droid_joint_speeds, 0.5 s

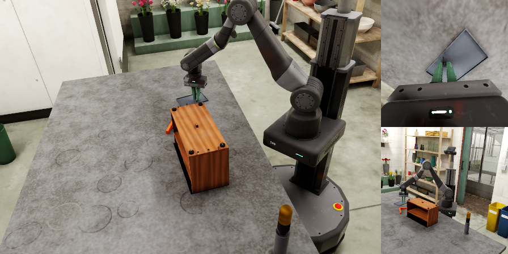R joints 71 47 80 0 53 -94, 173 -532 25, 0 -1 -100, 39 -92 1, 10. Torso joints 355. Base. Camera 1167 478 867, -55 -60 -59, -69 72 -8

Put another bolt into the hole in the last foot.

[0.01, 0.03, 0.01, 0.00, -0.04, 0.05, 0.91, 0.000, 0.000, 0.000, 0.000]
